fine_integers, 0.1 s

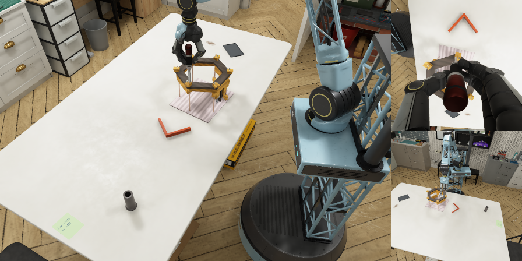R 648 -258 343, 1 1 -100, 96 -28 0, 16, tips 0 -24 174, 30 10 175, 0 16 177, -30 95 176. Base. Camera 464 934 1154, 9 -67 -73, -99 -13 0
64842,-25809,34330,-25145,-18810,-141,1611,0,-2361,17436,3034,1022,17547,0,1579,17686,-3034,9481,17609,0,0,0

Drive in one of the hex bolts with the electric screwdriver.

64839,-25717,34316,-25139,-18809,-147,122,0,-450,16724,3034,-75,17047,0,-519,16774,-3034,9472,17611,-1,-1,-1
